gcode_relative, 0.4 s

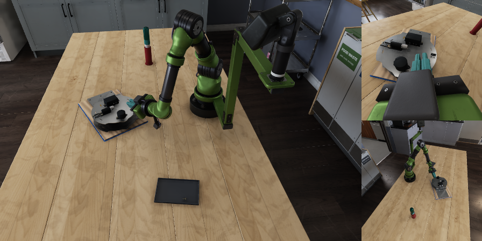R 349 56 98, 58 -74 -35, -69 -67 28, 6. Camera 250 957 765, -9 -75 -65, -99 13 0

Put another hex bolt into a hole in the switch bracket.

G91 G1 X-7.9 Y8.3 Z0.1 A-3.2 B9.9 C2.5 S0.0
